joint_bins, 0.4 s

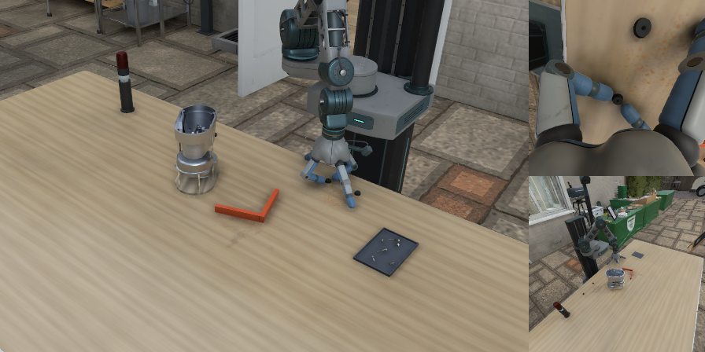R joints 67 -118 40 122 0 17 81, 325 97 -12, 1 2 -100, 86 -51 0, 24, tips 0 -21 127, 128 0 134, 0 22 127, -129 0 133. Torso joints 582. Base. Camera 1530 742 888, -68 -49 -54, -60 80 3

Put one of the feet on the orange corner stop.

128 127 126 129 128 129 128 35 128 130 128 126 128 130 128 126 128 130 128 129 128 128 128 128
